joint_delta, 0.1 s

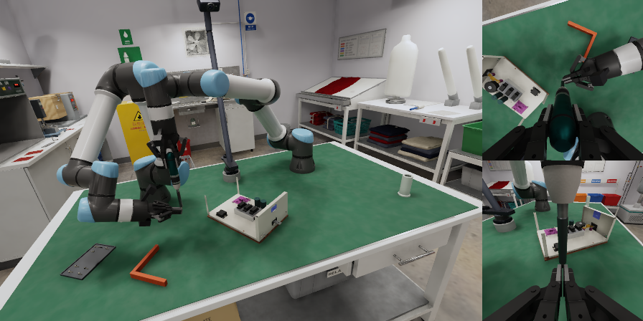R joints -37 7 130 76 51 19, 393 -313 880, -17 91 -37, 98 18 0, 2. L joints 55 42 37 79 90 41, 388 -289 1076, 1 0 -100, -25 -97 0, 30. Camera 1167 -251 1360, -89 24 -38, 29 95 -8

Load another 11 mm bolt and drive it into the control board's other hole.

R500500499498500499498 L500500501500500430490
